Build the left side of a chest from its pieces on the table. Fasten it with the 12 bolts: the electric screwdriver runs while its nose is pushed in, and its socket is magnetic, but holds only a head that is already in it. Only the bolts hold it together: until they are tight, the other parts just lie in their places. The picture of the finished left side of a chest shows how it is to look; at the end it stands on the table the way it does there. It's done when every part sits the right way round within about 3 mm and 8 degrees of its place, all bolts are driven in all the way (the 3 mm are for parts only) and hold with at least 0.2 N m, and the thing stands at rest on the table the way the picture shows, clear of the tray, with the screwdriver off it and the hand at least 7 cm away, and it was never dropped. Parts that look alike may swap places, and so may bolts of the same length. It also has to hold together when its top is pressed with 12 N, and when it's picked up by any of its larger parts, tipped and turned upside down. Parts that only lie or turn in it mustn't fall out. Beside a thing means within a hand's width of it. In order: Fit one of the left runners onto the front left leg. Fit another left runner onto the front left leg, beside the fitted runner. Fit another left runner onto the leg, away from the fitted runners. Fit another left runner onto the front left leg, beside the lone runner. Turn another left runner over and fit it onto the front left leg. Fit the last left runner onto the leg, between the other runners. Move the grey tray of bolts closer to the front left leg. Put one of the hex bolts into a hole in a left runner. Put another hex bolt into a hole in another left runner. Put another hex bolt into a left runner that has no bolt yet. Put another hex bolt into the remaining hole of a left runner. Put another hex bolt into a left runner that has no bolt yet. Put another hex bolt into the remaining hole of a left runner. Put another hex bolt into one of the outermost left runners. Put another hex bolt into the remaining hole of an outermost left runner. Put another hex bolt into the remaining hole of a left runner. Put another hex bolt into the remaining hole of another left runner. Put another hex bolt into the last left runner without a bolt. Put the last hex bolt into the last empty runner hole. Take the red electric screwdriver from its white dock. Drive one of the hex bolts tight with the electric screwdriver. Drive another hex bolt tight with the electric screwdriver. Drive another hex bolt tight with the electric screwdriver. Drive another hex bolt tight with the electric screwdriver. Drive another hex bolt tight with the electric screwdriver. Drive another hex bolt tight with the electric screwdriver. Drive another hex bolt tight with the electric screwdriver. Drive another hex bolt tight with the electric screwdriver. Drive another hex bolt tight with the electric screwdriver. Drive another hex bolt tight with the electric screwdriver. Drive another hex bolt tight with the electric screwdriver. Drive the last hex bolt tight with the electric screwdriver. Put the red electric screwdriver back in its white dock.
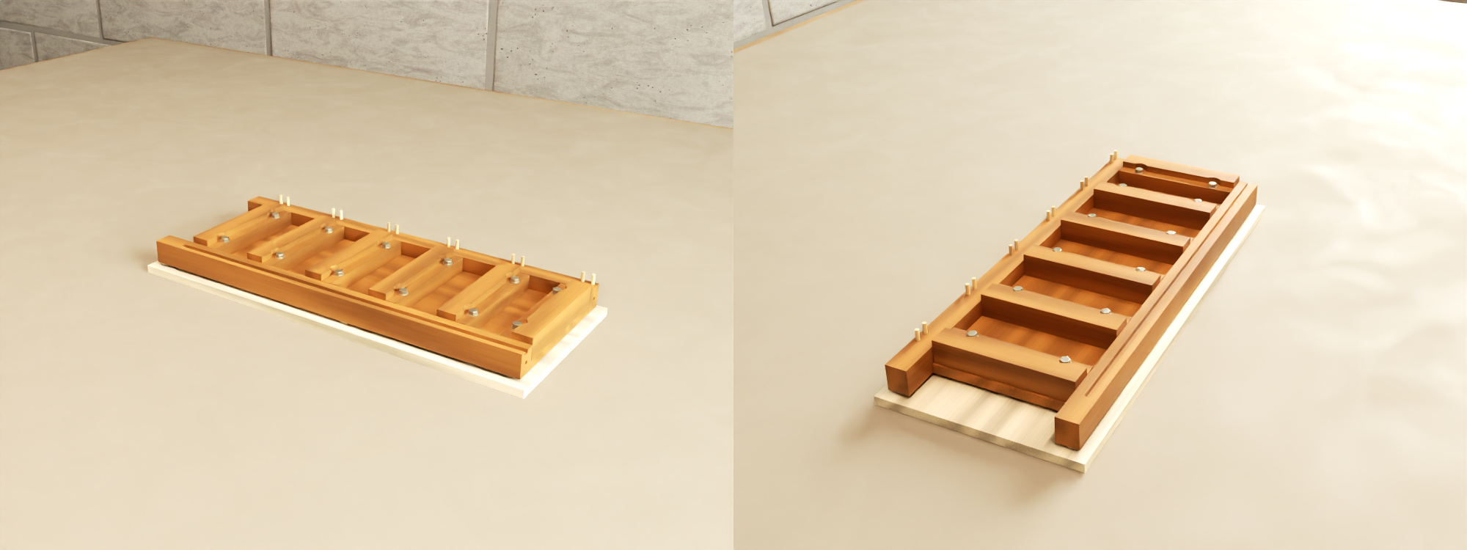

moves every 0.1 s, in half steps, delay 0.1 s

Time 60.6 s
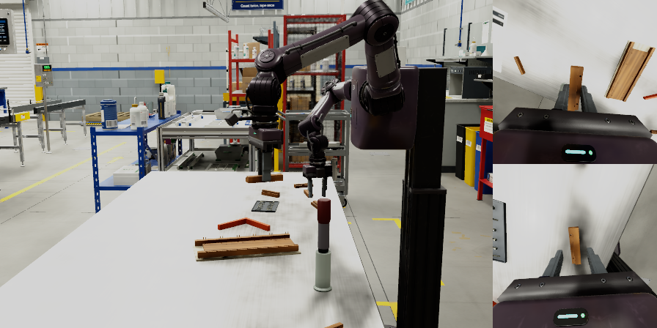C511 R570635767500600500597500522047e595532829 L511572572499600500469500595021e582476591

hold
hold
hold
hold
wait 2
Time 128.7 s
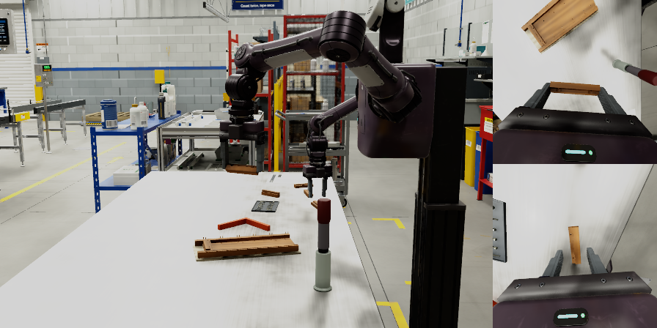C511 R570635767500600500598500522047e632528777 L497571593500600501589500455091e554487547

hold
hold
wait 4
L501500498
L494504499499500502500
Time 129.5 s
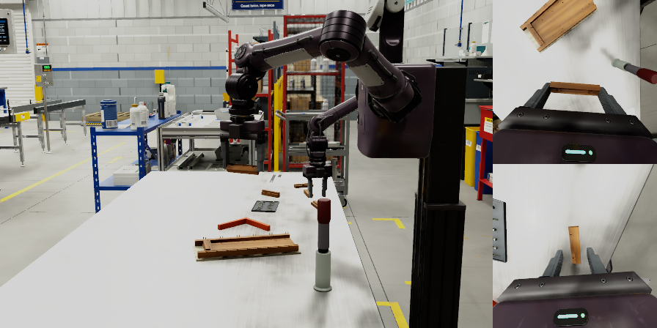C511 R570635767500600500597500522047e632528777 L497571592501600500589500454091e554487547

L485508499496500503500
L470518497493500505500e477494529
L455530496488500507500
L443546499482500509500
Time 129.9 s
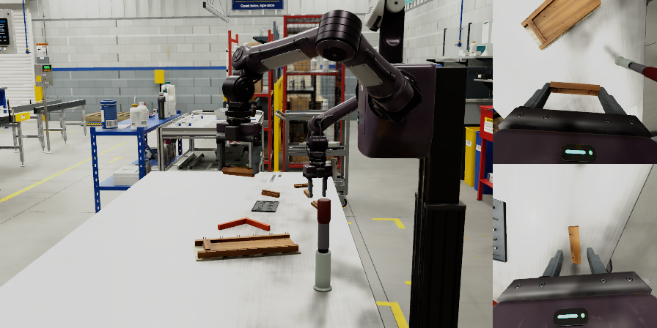C511 R570635767500600500598500522047e632528777 L493573592499600497589500454091e551486550

L434560499479500512500
L439570497478500514500
L452576494474500516500
L469584490472500517500e449550551
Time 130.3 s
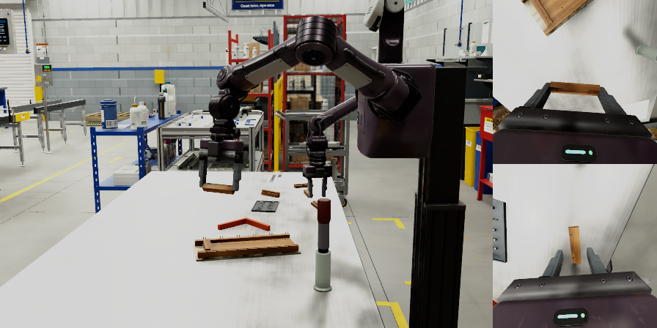C511 R569635767500600500598500522047e633528777 L479586593491598482589499455091e540490562

L485590490472502515500
L503594490472502515500
L518592491472500515500e465572541
L535588493475500515500
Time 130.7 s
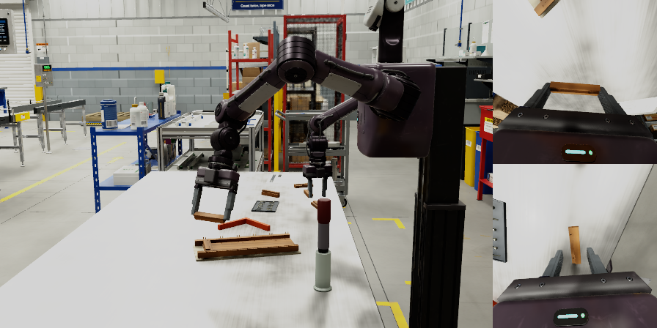C511 R570635767500600500598500522047e632527777 L475606591480590461589500454091e530501573

L547586490476500513500
L554580489479500512500
L556576490482500509500
L553570492485500508500
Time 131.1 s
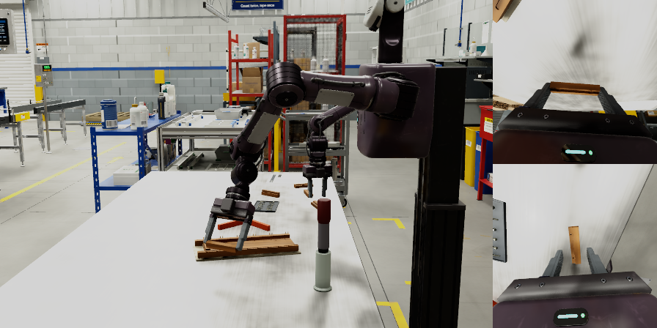C511 R570635767500600500598500522047e633528777 L484625589472579446589501454091e525516582

L546562491486500506500
L534550494491500505500
L524540496495500502500
L513528495
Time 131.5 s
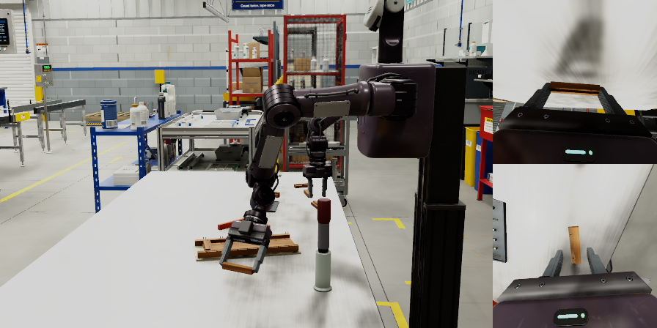C511 R570635767500600500598500522047e633528777 L493639588468572438589501454091e524529590

L504516495500500500519e501510512
L501508498
L503502499
hold
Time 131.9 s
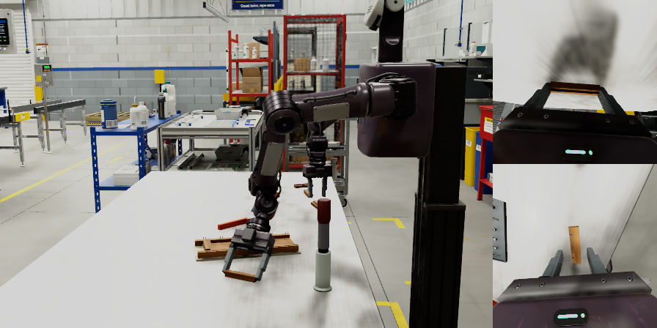C511 R569635767500600500597500522047e632527777 L495643587468571437589500454091e524533592

hold
hold
hold
hold
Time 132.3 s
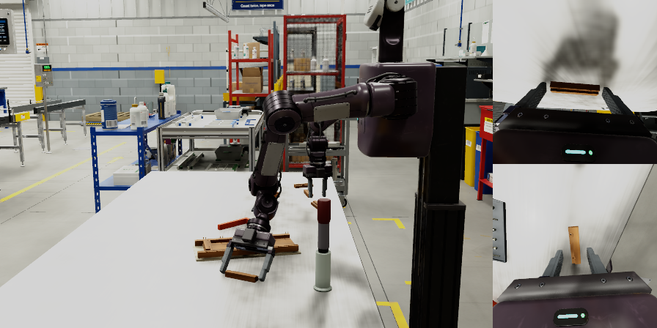C511 R570635767500600500597500522047e632527777 L495644587468571437589500454110e524532592

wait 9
L501496498
L501492498
L501486498
L501480498
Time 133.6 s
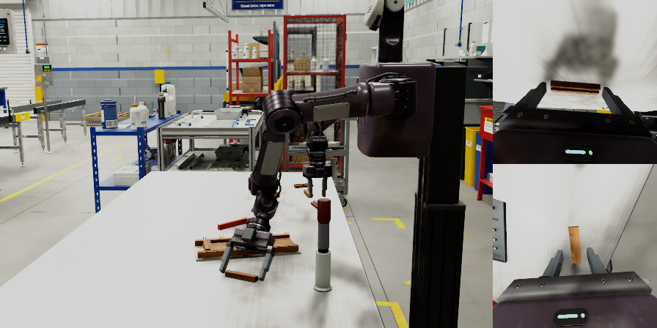C511 R570635767500600500598500522047e632527777 L495643587468571437589500454110e524532592

L492474498502504496500
L479470501502510492500
L466470501503516484500
L455472500505524476500e503474462
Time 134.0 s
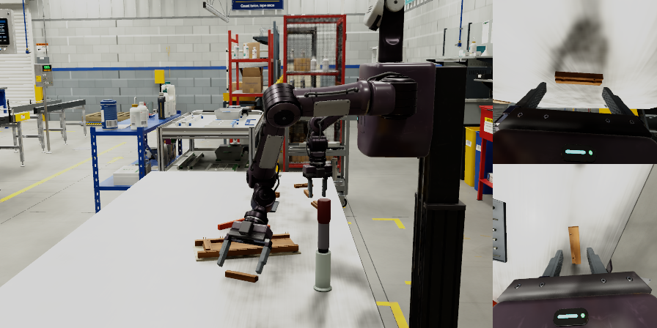C511 R570635767500600500598500522047e632527777 L492638588468572439587498451110e523527590

Re497500501 L444476501506532470500e507488445
L438480503508538466460e509496449
Re491490505 L441484502510540465460e509500455
L458490504511544463460e509508458
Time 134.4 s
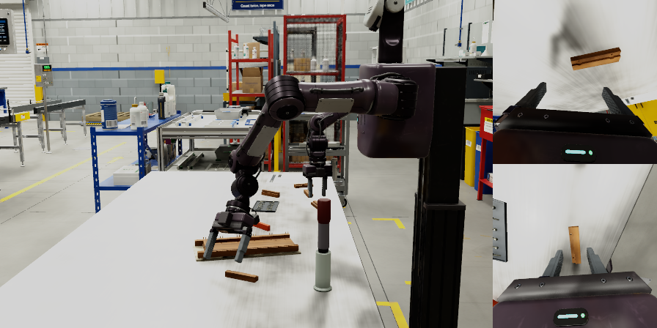C511 R570634767500600500598500522047e633528777 L482632588471580447574484435110e525522579

Re492490503 L470490501512548466500e510504461
L487498500513550469460e513512460
Re492494503 L498498499514548471460
L514502498514550471473e517510457
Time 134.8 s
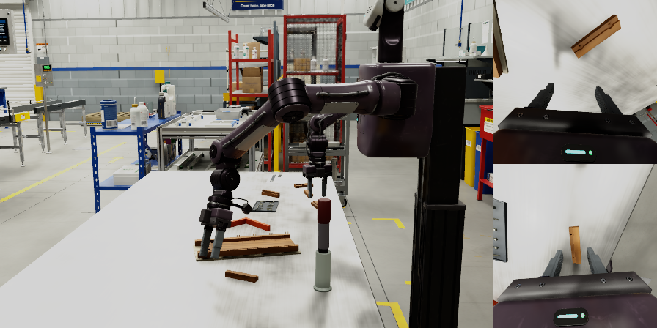C511 R569635767500600500597500522047e633529777 L473631590480592465537474411073e527524570

Re491490505 L525500499517552475500
L543510494519552476500e525504450
L553506497519550480500
L570512494518548482500
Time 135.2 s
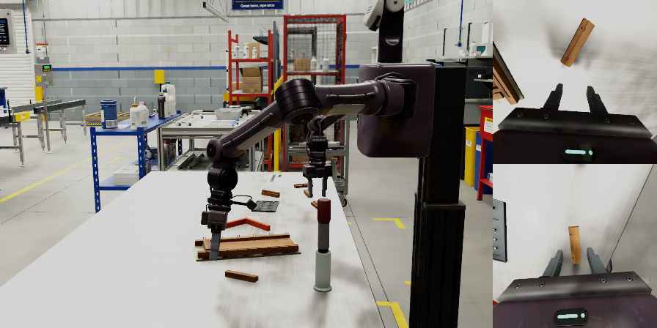C511 R570635767500600500597500522047e633527777 L478631589490598483495482402046e532523559

L567510495518542486500
L558510495514534489500
L542508496511526492500
L528504498507516495500
